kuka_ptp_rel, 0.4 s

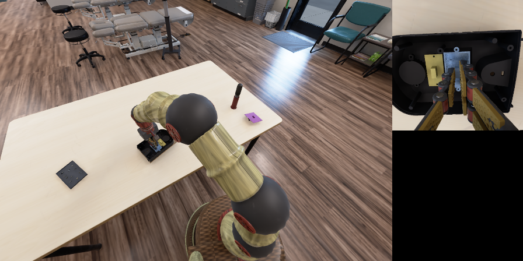R joints -37 17 35 79 0 49 0, 519 372 39, 1 0 -100, -61 79 0, 7. Torso joints 71. Base. Camera 49 186 793, 58 -8 -81, -13 -99 0

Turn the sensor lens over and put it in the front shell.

PTP_REL {A1 0.07, A2 0.11, A3 0.20, A4 0.08, A5 0.00, A6 -0.40, A7 -0.07}
GRIP(4.4)
